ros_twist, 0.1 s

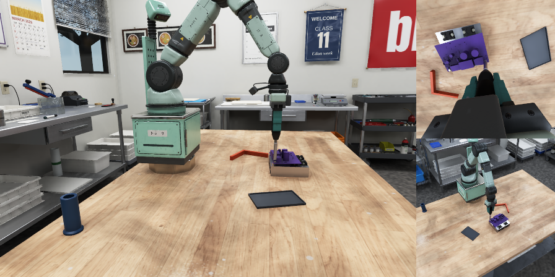R 426 -48 190, 0 0 -100, 5 -100 0, 33. Camera 391 -1065 372, -21 95 -22, 98 21 -2

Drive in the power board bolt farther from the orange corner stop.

twist: {linear: {x: -0.002, y: 0.001, z: -0.006}, angular: {x: 0.00, y: 0.00, z: 0.00}}
gripper: {position: 0.000}
